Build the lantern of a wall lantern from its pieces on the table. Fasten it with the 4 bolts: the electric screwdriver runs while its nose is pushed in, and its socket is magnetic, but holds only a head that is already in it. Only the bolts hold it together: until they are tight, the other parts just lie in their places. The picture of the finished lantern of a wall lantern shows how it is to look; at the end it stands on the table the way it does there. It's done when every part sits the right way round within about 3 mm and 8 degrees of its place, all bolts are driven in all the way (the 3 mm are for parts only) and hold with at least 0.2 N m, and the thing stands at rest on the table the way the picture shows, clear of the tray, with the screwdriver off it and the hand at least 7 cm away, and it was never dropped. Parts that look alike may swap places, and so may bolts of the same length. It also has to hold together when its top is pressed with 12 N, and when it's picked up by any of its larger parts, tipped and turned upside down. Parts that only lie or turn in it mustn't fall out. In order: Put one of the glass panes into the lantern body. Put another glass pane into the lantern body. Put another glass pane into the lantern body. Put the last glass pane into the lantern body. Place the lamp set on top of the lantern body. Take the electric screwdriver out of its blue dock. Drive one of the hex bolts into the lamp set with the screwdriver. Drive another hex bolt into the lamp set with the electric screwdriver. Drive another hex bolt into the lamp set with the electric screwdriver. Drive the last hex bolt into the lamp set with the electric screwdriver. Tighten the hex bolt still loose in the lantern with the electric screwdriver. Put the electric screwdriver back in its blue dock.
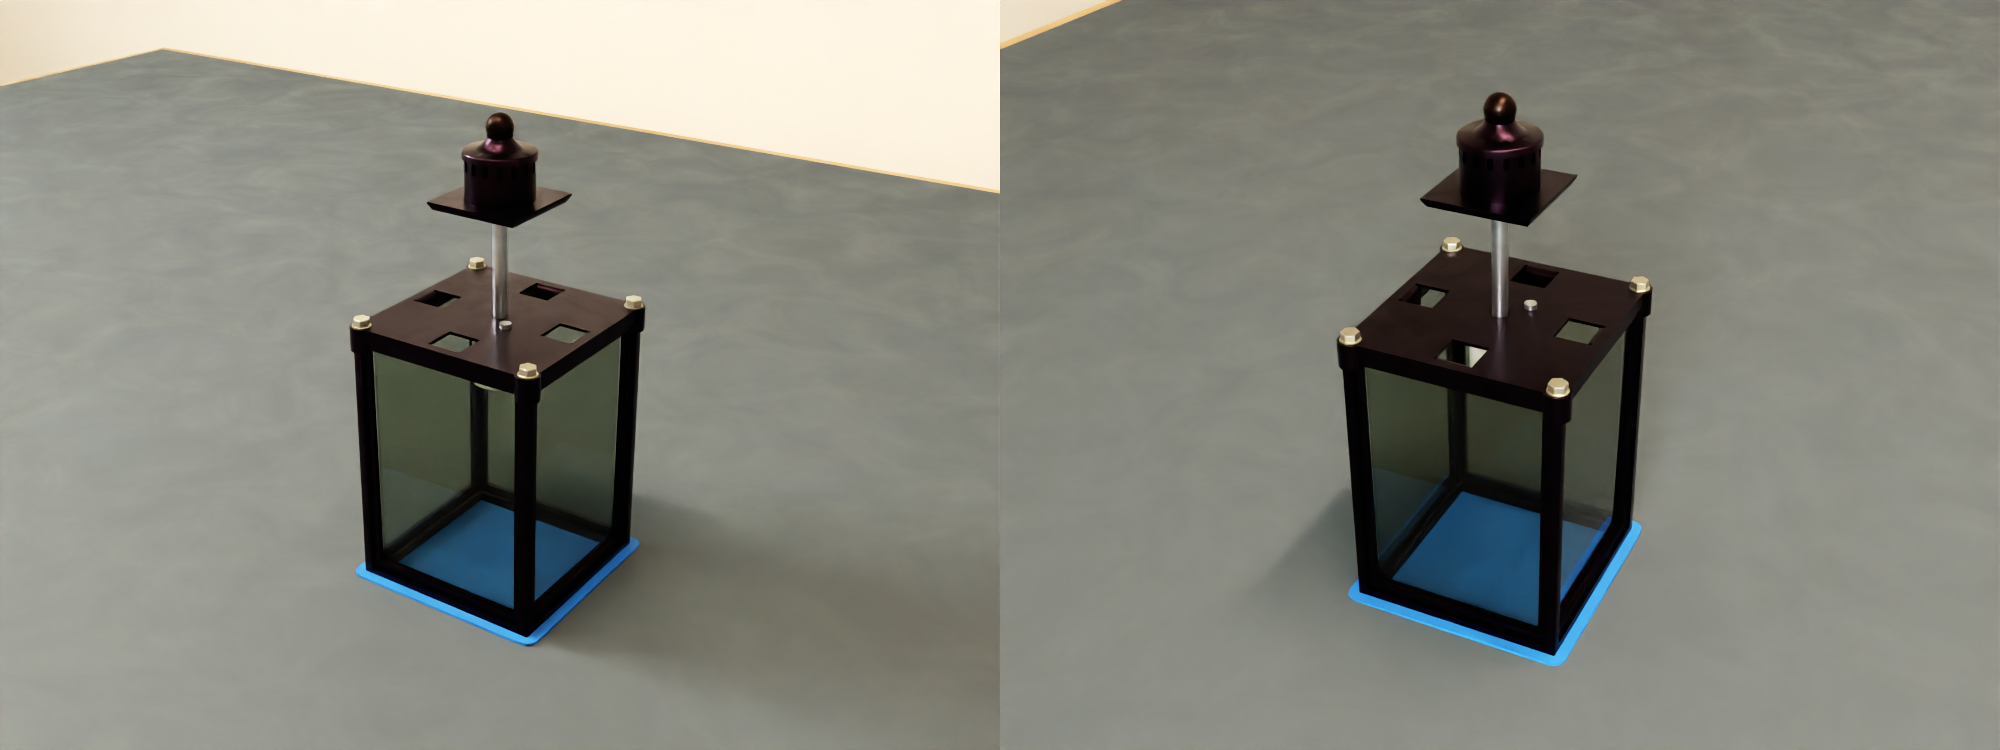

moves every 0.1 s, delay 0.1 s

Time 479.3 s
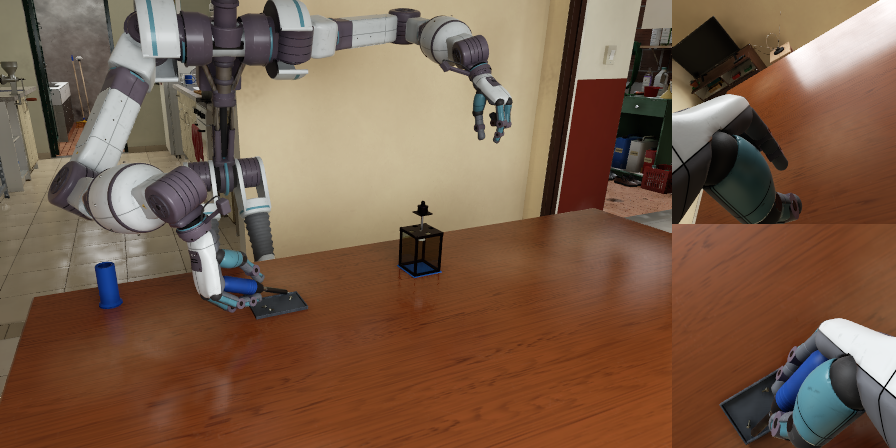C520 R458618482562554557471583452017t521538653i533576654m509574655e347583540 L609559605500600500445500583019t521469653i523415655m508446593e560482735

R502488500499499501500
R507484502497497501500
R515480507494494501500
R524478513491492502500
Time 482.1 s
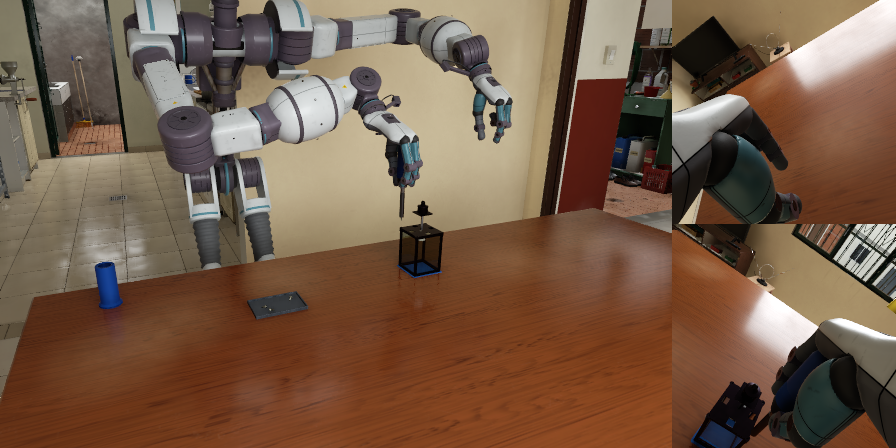C520 R541576543510599489547486413017t521537653i533576654m509574655e420549524 L609559605500600500445500583019t521469653i523415655m508446593e560482735

hold
hold
hold
hold
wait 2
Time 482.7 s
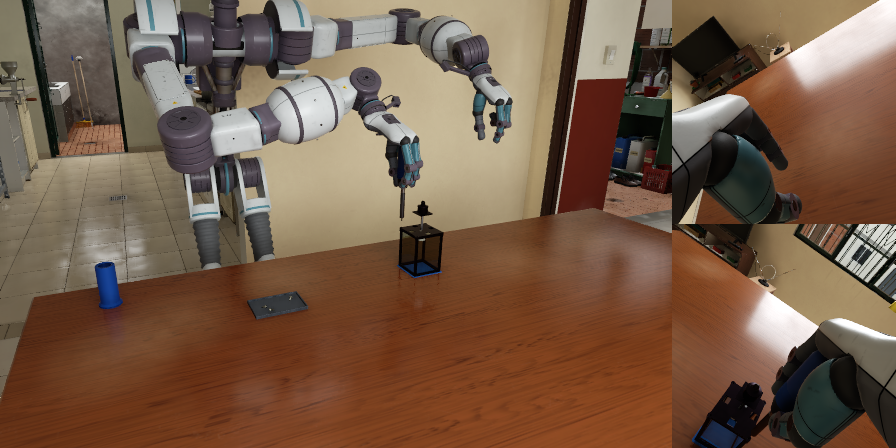C520 R541576543510599489548486413017t521537653i533576654m509574655e420549524 L609559605500600500445500583019t521469653i523415655m508446593e560482735

hold
hold
hold
hold
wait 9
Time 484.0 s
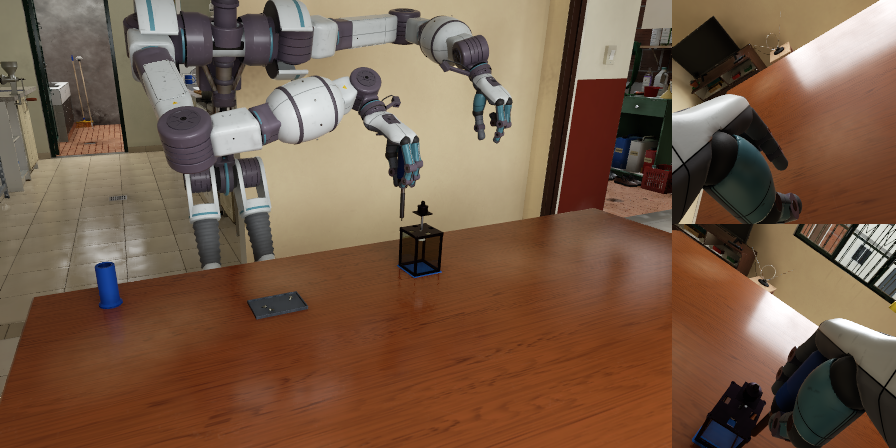C520 R541576543510599489548486413017t521537653i533576654m509574655e420549524 L609559605500600500445500583019t521469653i523415655m508446593e560482735

hold
hold
hold
hold
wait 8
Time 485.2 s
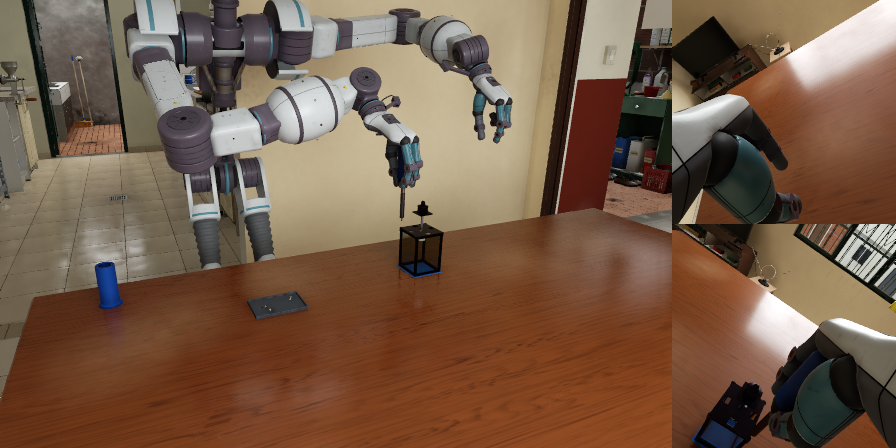C520 R541576543510599489548486413017t521537653i533576654m509574655e420549524 L609559605500600500445500583019t521469653i523415655m508446593e560482735

hold
hold
hold
hold
hold
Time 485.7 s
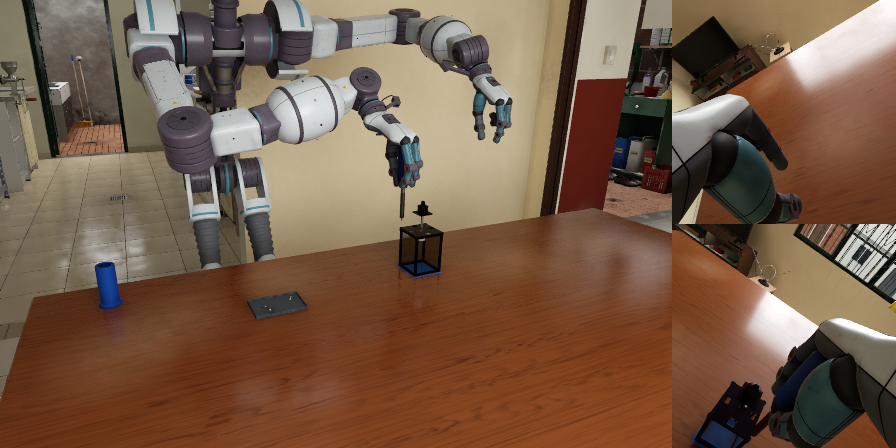C520 R541576543510599489548486413017t521537653i533576654m509574655e420549524 L609559605500600500445500583019t521469653i523415655m508446593e560482735

hold
hold
hold
hold
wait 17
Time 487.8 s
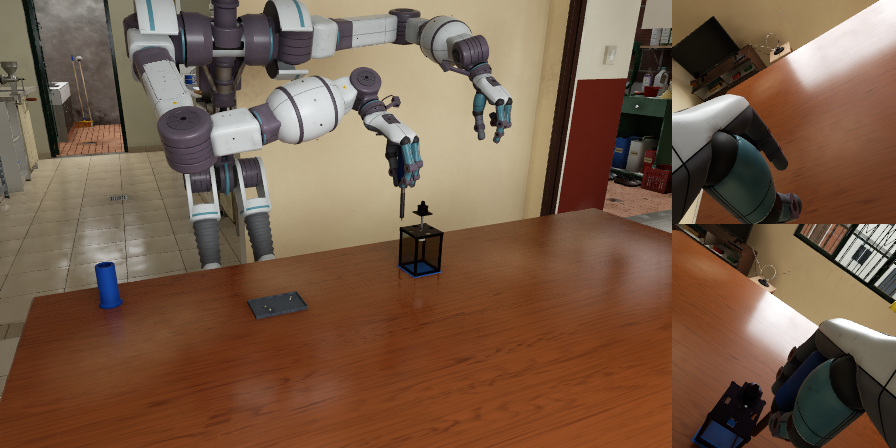C520 R541576543510599489548486413017t521537653i533576654m509574655e420549524 L609559605500600500445500583019t521469653i523415655m508446593e560482735

hold
hold
hold
hold
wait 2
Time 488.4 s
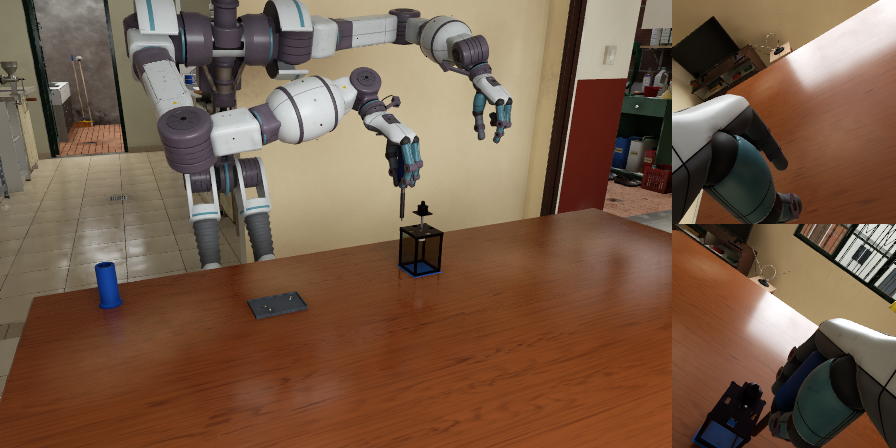C520 R541576543510599489548486413017t521537653i533576654m509574655e420549524 L609559605500600500445500583019t521469653i523415655m508446593e560482735

hold
hold
hold
hold
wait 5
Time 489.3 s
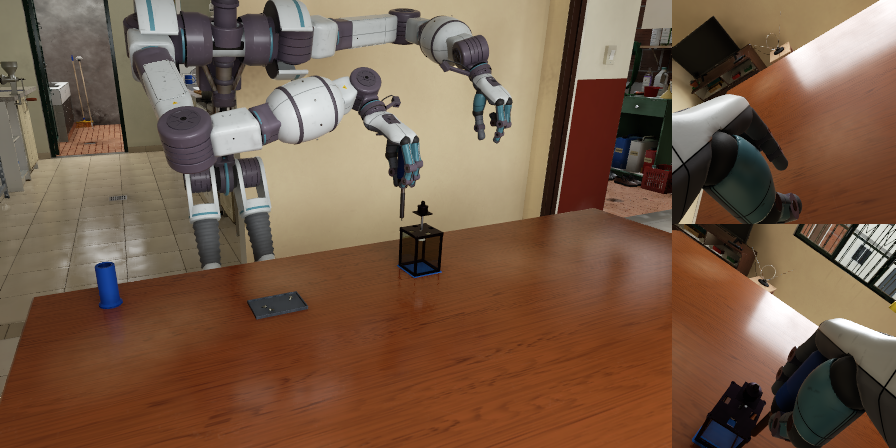C520 R541576543510599489548486413017t521537653i533576654m509574655e420549524 L609559605500600500445500583019t521469653i523415655m508446593e560482735

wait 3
Rt503521493
R500500501
R500502500499500500500
R500503500
R500504500
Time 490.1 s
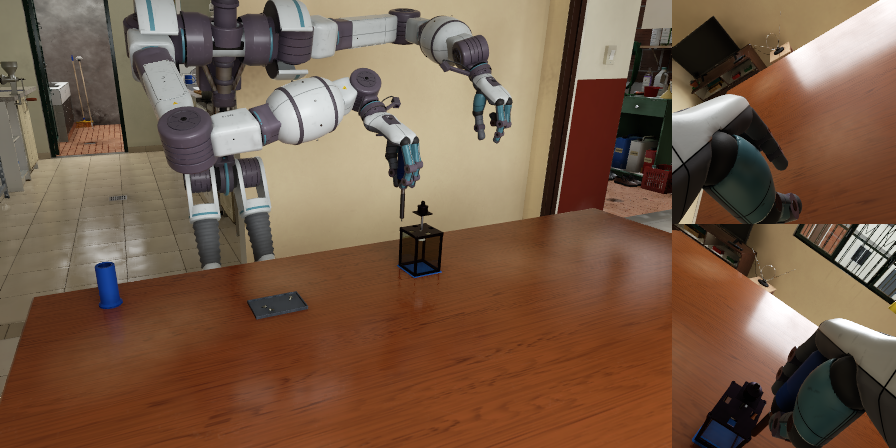C520 R541577543510599489548485413017t521537653i533576654m509574655e420549524 L609559605500600500445500583019t521469653i523415655m508446593e560482735

R500505500
R500506500
R499505500
R499504500
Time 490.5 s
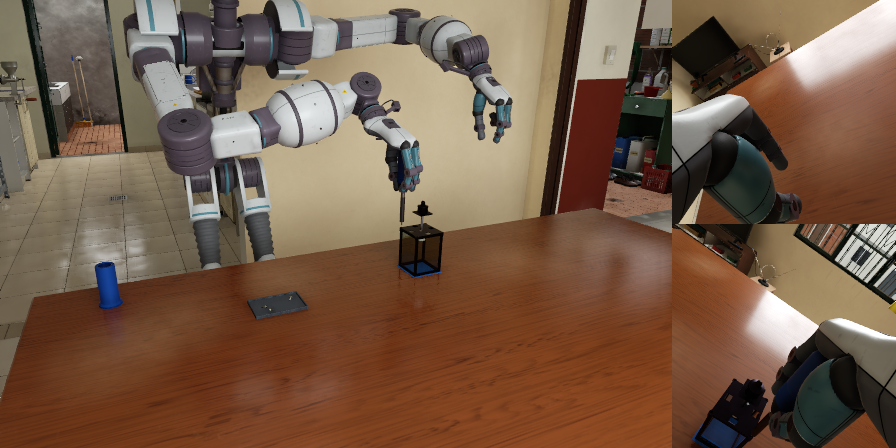C520 R541579543510599489548485413017t521537653i533576654m509574655e419550525 L609559605500600500445500583019t521469653i523415655m508446593e560482735

hold
R500502500
R500502500
R500502500e500498499
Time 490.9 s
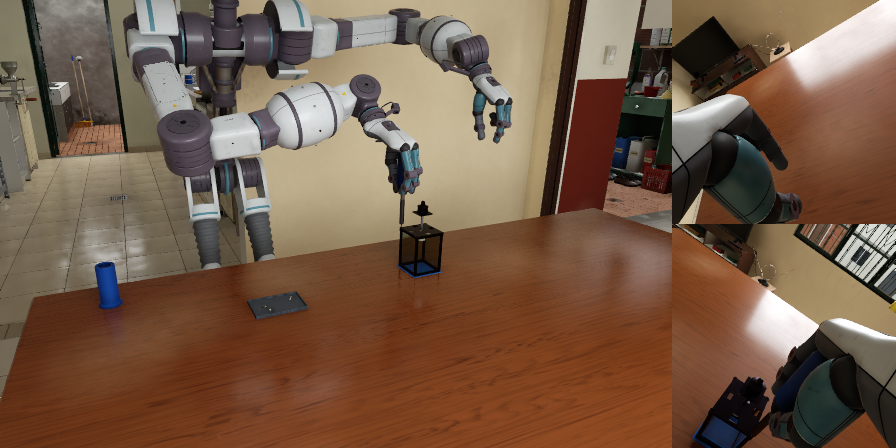C520 R541580543510599488548485413017t521537653i533576654m509574655e419551525 L609559605500600500445500583019t521469653i523415655m508446593e560482735

R500499500
hold
hold
hold
hold
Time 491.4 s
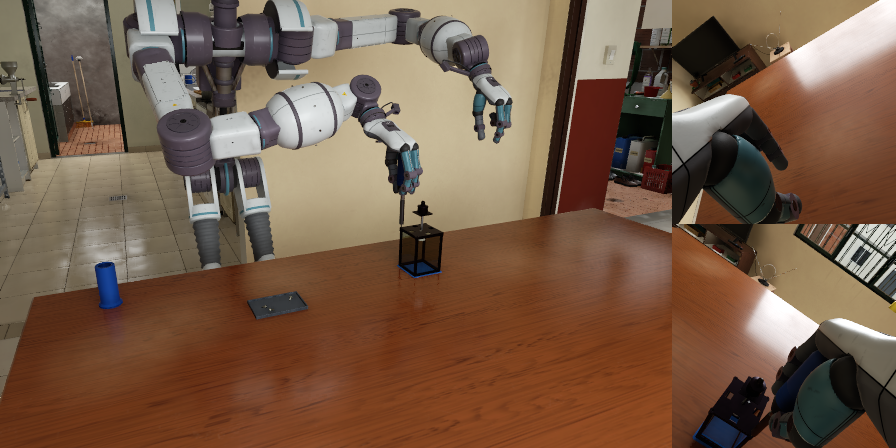C520 R541580543510599489548485413017t521537652i533576654m509574654e419550525 L609559605500600500445500583019t521469653i523415655m508446593e560482735

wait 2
R500500500
R500501500
R501502500
R501501499
hold
R501501500
R501501501
hold
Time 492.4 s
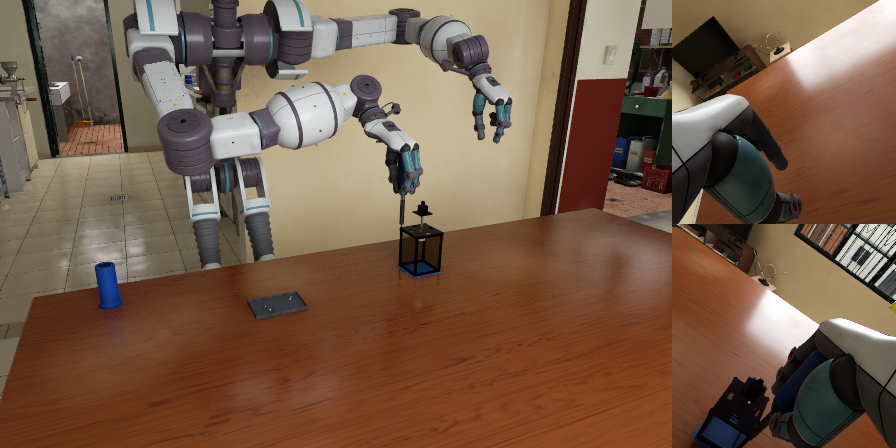C520 R541580543510599489548485413017t520537652i533575654m509574654e419551525 L609559605500600500445500583019t521469653i523415655m508446593e560482735

R500501501
R499501501
hold
R499501500
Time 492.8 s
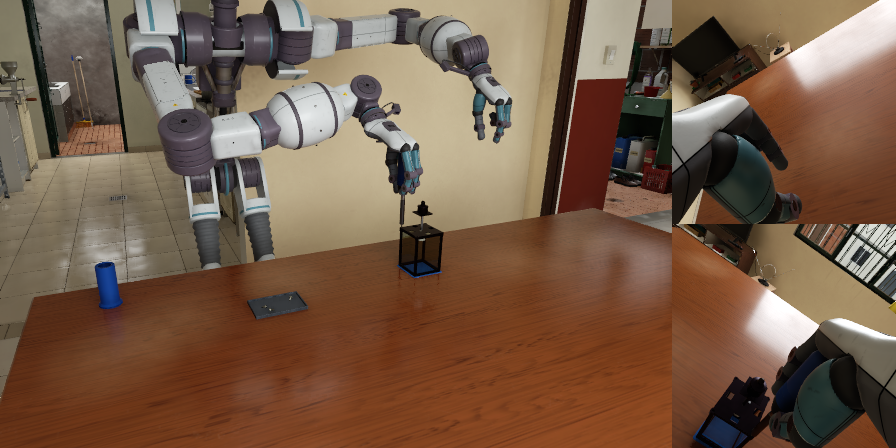C520 R541580543510599488548485413017t520537652i533576654m509574654e419551525 L609559605500600500445500583019t521469653i523415655m508446593e560482735

R499500499
R498501499
R499501499
R500501499
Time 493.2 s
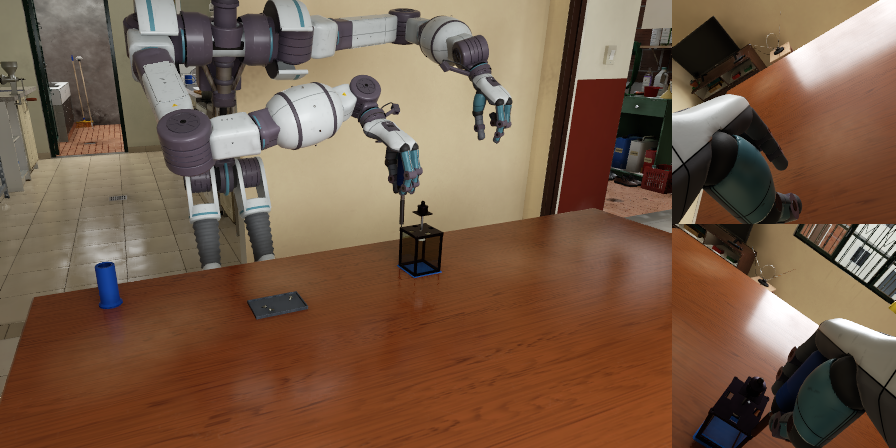C520 R541580543510599488548485413017t521537652i533576654m509574654e419551525 L609559605500600500445500583019t521469653i523415655m508446593e560482735

R501501499
R501501499
hold
R500501500
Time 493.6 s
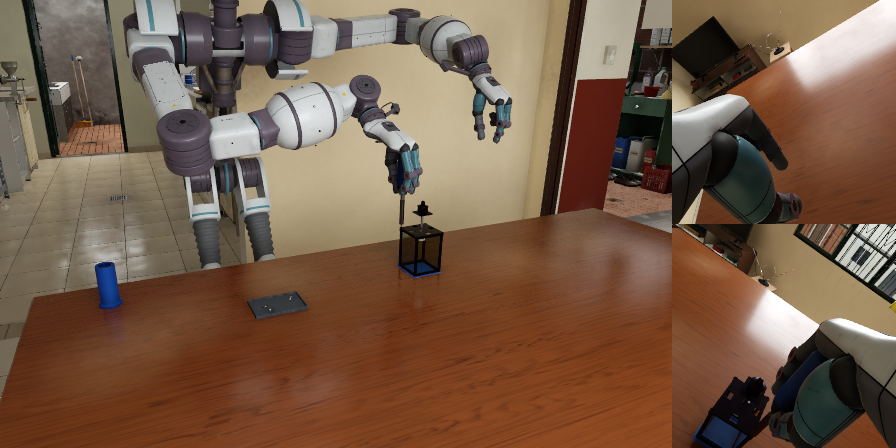C520 R541580543510599489548485413017t521537652i533576654m509574654e419551525 L609559605500600500445500583019t521469653i523415655m508446593e560482735

R500501501
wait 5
R500501499
hold
R500501498
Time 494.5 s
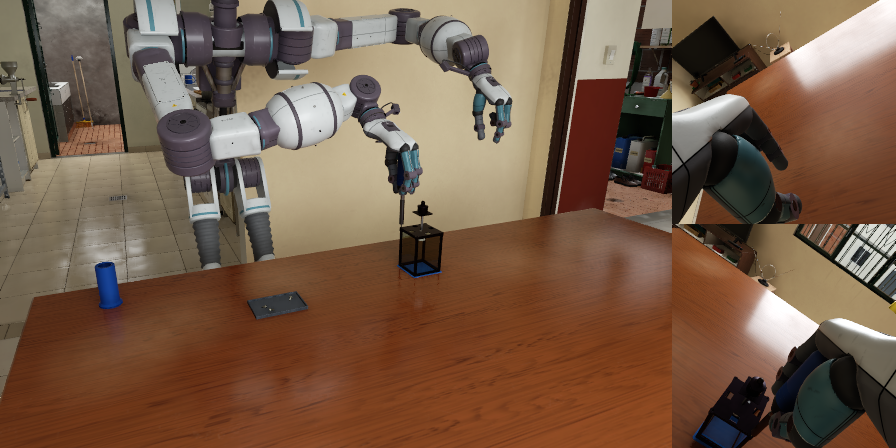C520 R541580543510599488548485413017t521537652i533576654m509574654e419551525 L609559605500600500445500583019t521469653i523415655m508446593e560482735

R499501499
hold
R499501500
R499501501
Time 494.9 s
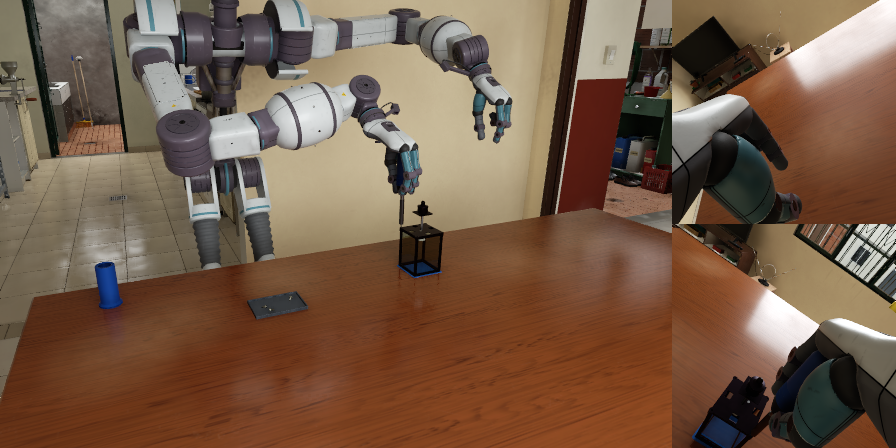C520 R541580543510599489548485413017t521537652i533576654m509574654e418551525 L609559605500600500445500583019t521469653i523415655m508446593e560482735

hold
R500501502
R502501502
hold
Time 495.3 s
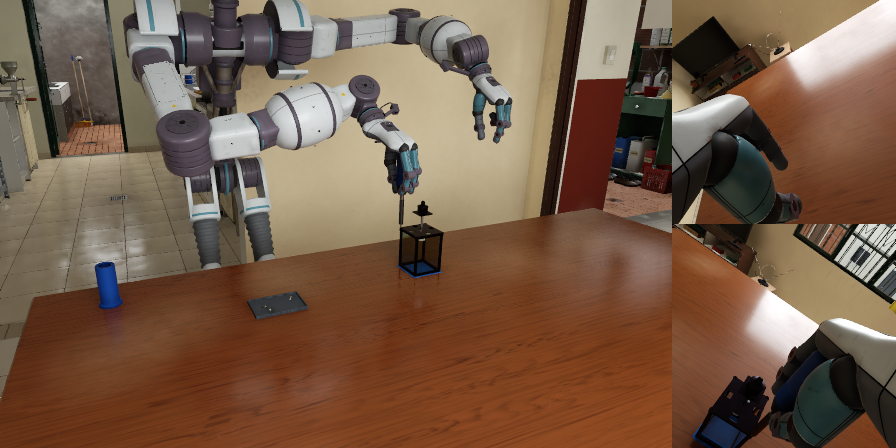C520 R540580543510599488548485413017t521537652i533576654m509574654e418551525 L609559605500600500445500583019t521469653i523415655m508446593e560482735

R502501500
Rt504521493
R502502499
R501502499t505521494
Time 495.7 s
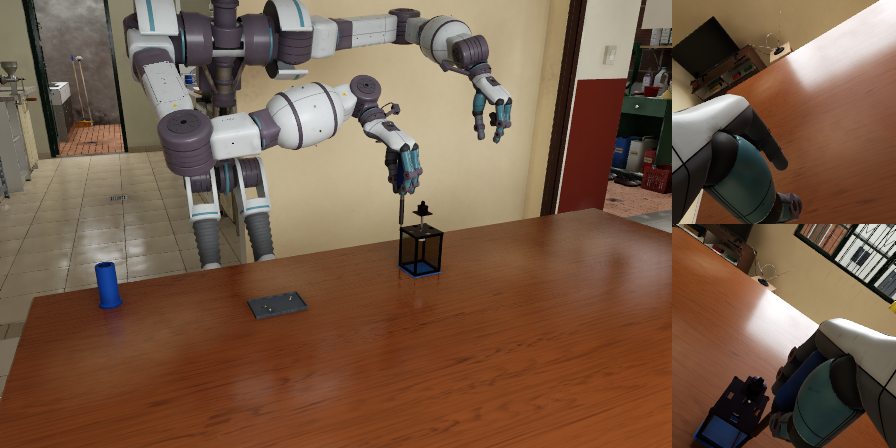C520 R541580544510599488548485413017t520537652i533575654m509574654e419551525 L609559605500600500445500583019t521469653i523415655m508446593e560482735

R501501498i498485495
R500501498
R500501498
R499502499
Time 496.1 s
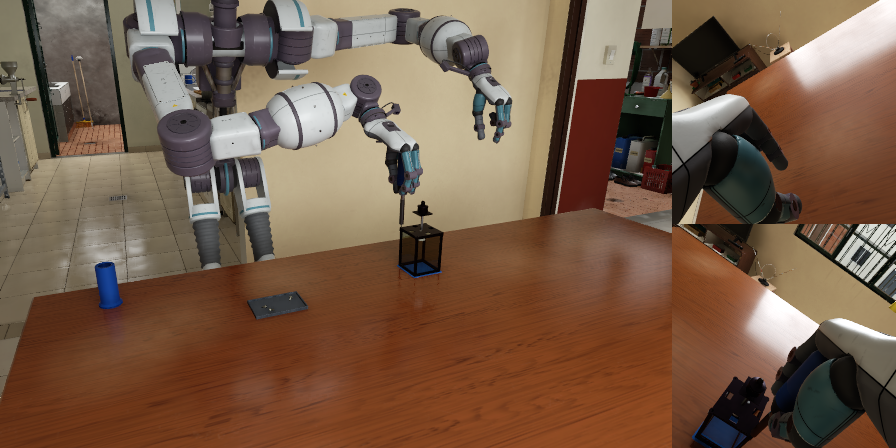C520 R541580543510599489548485413017t521537653i533575654m509574654e419551525 L609559605500600500445500583019t521469653i523415655m508446593e560482735

R499502501
hold
Rt503522493
hold
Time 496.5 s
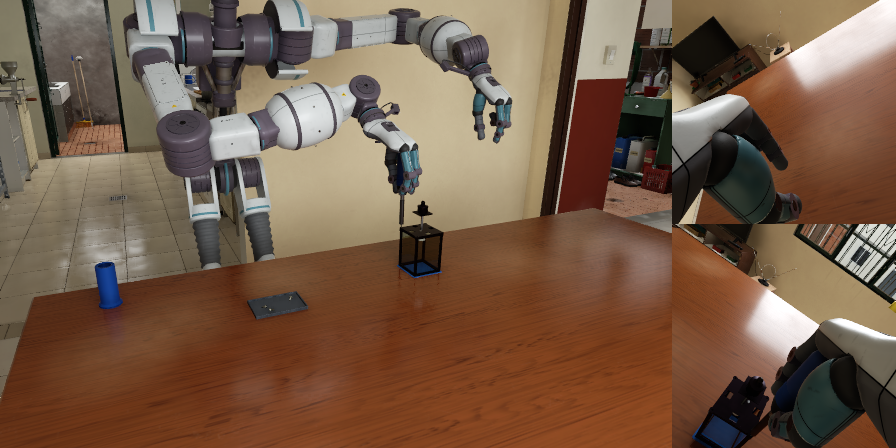C520 R541580543510599488548485413017t521537653i534575654m509574654e419551525 L609559605500600500445500583019t521469653i523415655m508446593e560482735

hold
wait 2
R501501498
R501501497
R501501498
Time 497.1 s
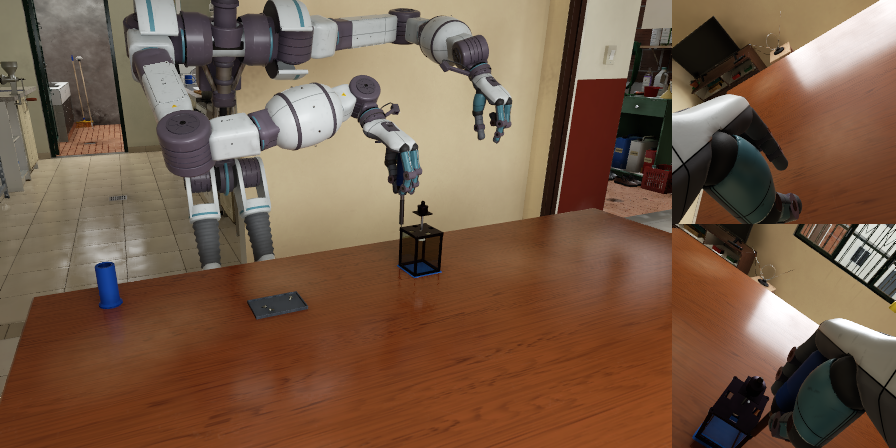C520 R541580543510599488548485413017t521537653i534575654m509574654e419551525 L609559605500600500445500583019t521469653i523415655m508446593e560482735

R502500499
hold
R502498501
R501499502
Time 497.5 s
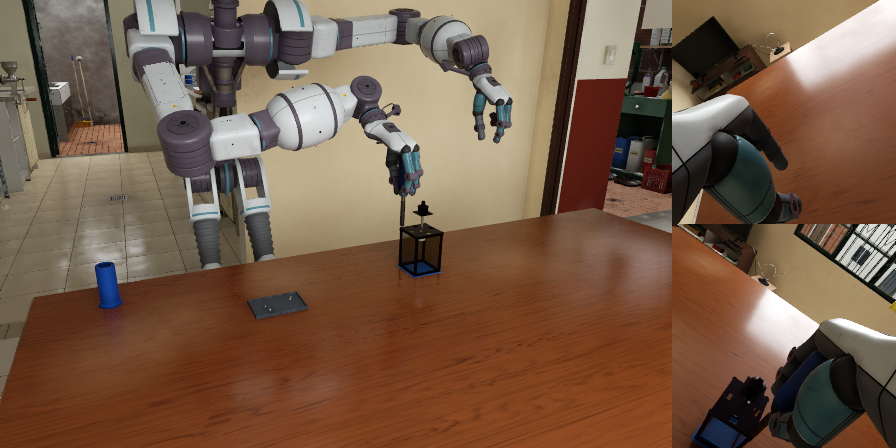C520 R541581542510599489548485413017t521537653i534575654m509574654e419551525 L609559605500600500445500583019t521469653i523415655m508446593e560482735

R501499502
R501500502
R501500502
R500500502i497485494
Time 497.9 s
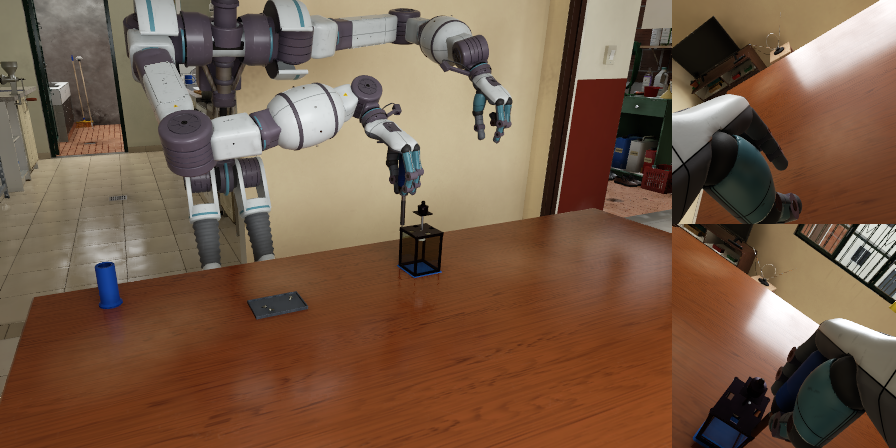C520 R542581543510599488548485413017t521537653i533575654m509574654e419551526 L609559605500600500445500583019t521469653i523415655m508446593e560482735

hold
R499499500
R498499499
R498499499
